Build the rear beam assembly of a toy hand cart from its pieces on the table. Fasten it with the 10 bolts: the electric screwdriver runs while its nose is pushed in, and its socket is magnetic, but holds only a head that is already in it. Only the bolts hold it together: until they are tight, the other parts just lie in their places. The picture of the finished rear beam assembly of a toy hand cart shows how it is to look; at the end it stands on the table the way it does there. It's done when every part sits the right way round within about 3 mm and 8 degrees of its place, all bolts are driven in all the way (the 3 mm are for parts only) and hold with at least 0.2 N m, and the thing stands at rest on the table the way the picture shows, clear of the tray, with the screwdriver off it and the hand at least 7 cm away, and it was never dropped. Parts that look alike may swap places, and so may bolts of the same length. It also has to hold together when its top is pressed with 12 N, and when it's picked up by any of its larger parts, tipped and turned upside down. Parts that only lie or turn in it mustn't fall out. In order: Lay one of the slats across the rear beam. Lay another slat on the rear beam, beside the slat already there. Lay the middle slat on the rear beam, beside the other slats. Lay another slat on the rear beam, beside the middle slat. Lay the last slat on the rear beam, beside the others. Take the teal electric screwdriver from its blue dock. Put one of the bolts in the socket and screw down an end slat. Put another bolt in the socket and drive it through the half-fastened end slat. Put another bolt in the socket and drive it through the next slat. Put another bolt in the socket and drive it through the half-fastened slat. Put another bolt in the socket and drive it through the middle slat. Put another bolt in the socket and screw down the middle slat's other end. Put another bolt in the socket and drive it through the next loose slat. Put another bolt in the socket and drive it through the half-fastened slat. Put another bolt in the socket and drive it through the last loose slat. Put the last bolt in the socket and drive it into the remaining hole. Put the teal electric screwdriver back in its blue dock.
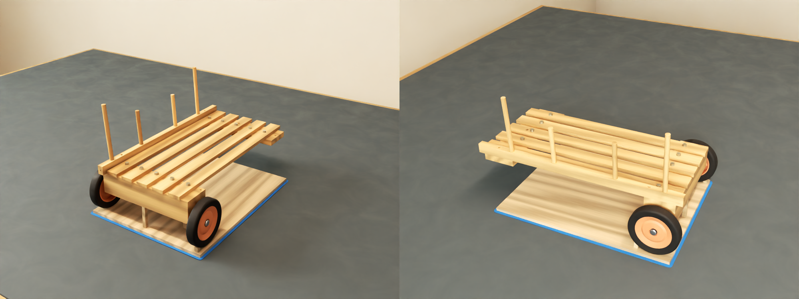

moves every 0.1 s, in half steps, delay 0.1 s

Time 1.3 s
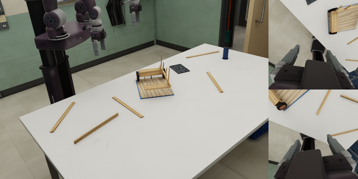C528 R439627616500600500472500404094e407508622 L496608698500600500472500404094e444506710

R498498501 L498498501
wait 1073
R498500500
R505502497499496498500
R521508489496488491500
R548518479492474484500
R575528469487458476500
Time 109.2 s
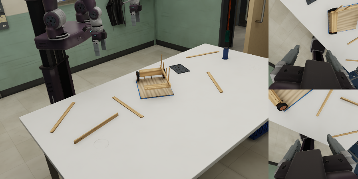C528 R442628615502600499476499403094e408509622 L496608698500600500472500404094e444506710

R601536463483442467500
R622540461479428458500
R637540469473416450500
R642538482468408445500
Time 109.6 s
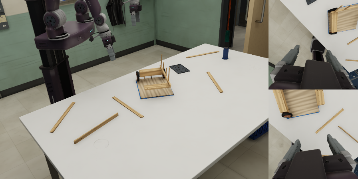C528 R462636608525597493514489402094e420517618 L496608698500600499472500404094e444506710

R638534500465402438500e553588467
R620528524462402433500
R596520546464406428500
R568512561465412424500 L498498500
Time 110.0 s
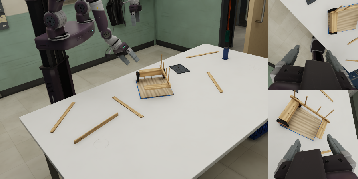C528 R488643607559581502558459430094e431534612 L496608698500600499472500404094e444507710

R537502568470420421500
R506494569473432422500
R482490557481448426500
R466488541487462433500
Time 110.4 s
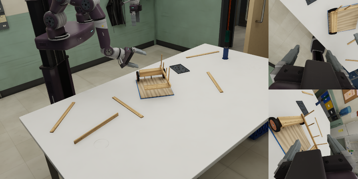C528 R500646622585540535547413487094e436555606 L496608698500600499472500404094e443507710

R457486525491474442500
R459486515495482452500
R467490509500490467500
R479494503500494482500
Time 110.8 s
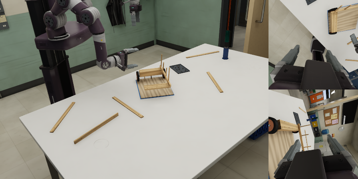C528 R493643628585507552509400500094e434571602 L496608698500600499472500404094e444507710

R491496502500498492500
hold
R498498501
hold
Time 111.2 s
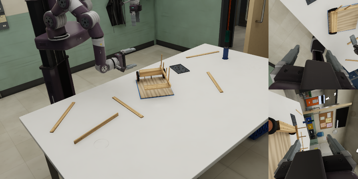C528 R491643629585500553500400500094e433575601 L496608698500600500472500404094e444507710

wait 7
L498500500
L499508496
R498498501500500500460 L502522490500500500460
R498496501500500500460 L505542479500502500460
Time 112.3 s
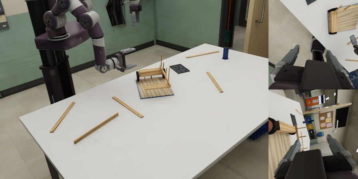C528 R491643629585500553500400500094e433574601 L496608698500600500472500404094e444507710

R498496501500500498460 L509560469500502500460
R498498501500500498474 L511576463500502498484
L512586460
L510590457499502498500
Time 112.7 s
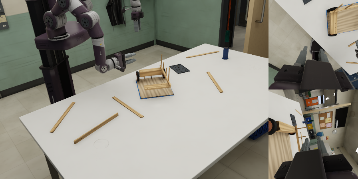C528 R491642629585500553500400500028e433575601 L498621692500600500471500404042e452514705

L510590457
L512590460498502500500
L514590460
R498498501 L516588461499502498500
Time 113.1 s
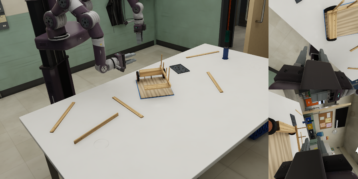C528 R490643629585500553500400500028e433575601 L501640683500600500470500405042e462527697

L518586459
L516578461499502498500
L511568463
L506546475499502498500
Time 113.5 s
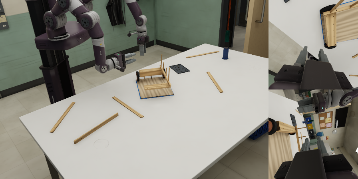C528 R490643629585500553500400500028e433575601 L505658674500600500469500405042e470543690

L503528486
L501512494
hold
hold
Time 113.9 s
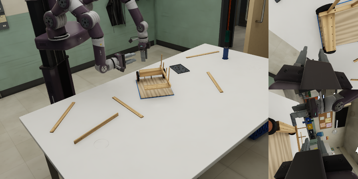C528 R490643629585500553500400500028e433575601 L506666670500600500468500405042e471550687

hold
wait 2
B500499498
B502497489
B504493476
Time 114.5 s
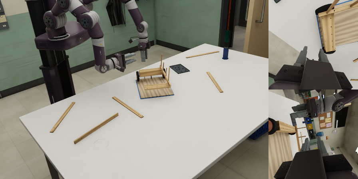C528 R490642628585500553500400500028e433575601 L506666670501600499467500405042e471550687

B507489463
B509485451
B510482440
R497498497 B511479433
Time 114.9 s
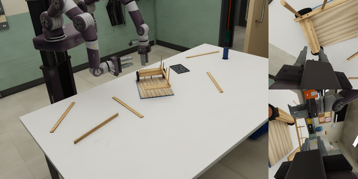C528 R485643609591500543500400500028e426575591 L506666649501600499456500410042e473550672

B512477426
B513476422
B513476422
B513477424
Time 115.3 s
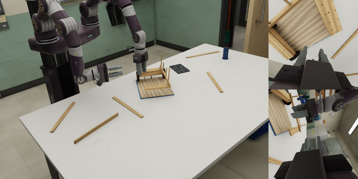C528 R469642577598500522500400500028e408574572 L498666611501600499438500422042e471550642

B512478427
B511480433
B510482443
B508486455
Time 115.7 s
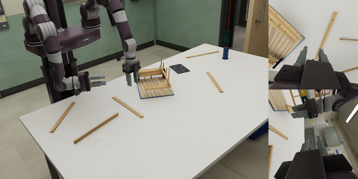C528 R448642550600500502500400500028e387574557 L483666577500600499423500436042e464550612

B506490466
B503494479
hold
hold
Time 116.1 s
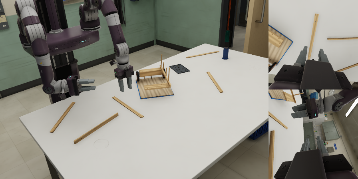C528 R438642540600500493500400500028e376574552 L475666564500600499418500443042e457550599

hold
hold
hold
hold
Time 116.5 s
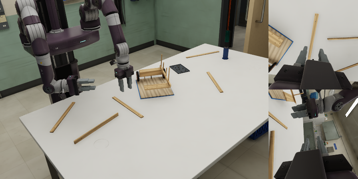C528 R438642540600500493500400500028e375574552 L475666564500600499418500443042e457550598

hold
hold
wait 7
L500500502
L501508502
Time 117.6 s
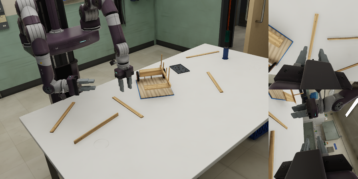C528 R438642540600500493500400500028e375574552 L475666564500600499418500443042e457550598

L501520502
L503538503
L503554503
L505568505500498500500
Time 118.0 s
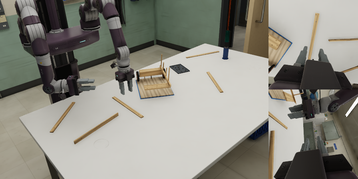C528 R438642540600500493500400500028e375574552 L476672565500600499418500443042e458554597

L505572505
L503566505
L499552504
L497536503
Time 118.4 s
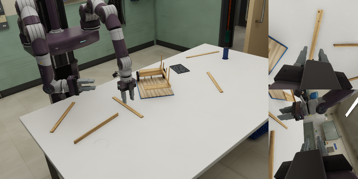C528 R438642540600500493500400500028e375574552 L477687565500600500419500442042e460567596

L498522501
L500514502
L500508502
L500502502
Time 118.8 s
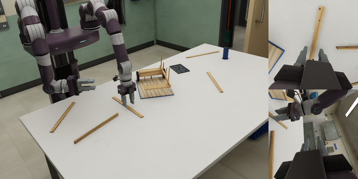C528 R438642540600500493500400500028e375574552 L477692565500600500419500442042e460573595

hold
hold
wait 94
L500502502
L498506500
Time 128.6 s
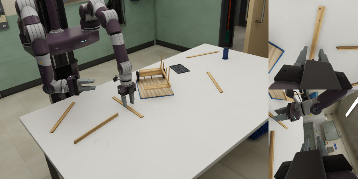C528 R438642540600500493500400500028e375574552 L477692565500600499419500442042e460573595

L498510500
L500510502
L499510504
L500508502
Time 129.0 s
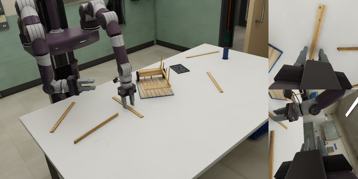C528 R438642540600500493500400500028e375574552 L477694565500600499419500442042e460576595

L500508502
L500508502
L499506504
L498504501
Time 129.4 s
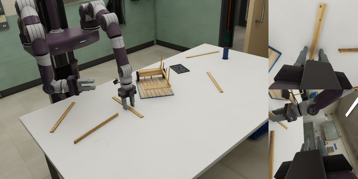C528 R438642540600500493500400500028e375574552 L477696565500600499419500442042e460578595

L498502501
L500502502
L500502502
L500504502
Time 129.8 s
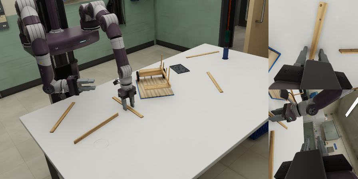C528 R438642540600500493500400500028e375574552 L476697565500600499419500442042e460579595

L500504502
L500498502
hold
hold
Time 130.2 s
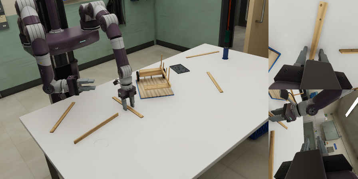C528 R438642540600500493500400500028e375575552 L476697565500600499419500442042e460579595

hold
hold
hold
L498498501500500500496
hold
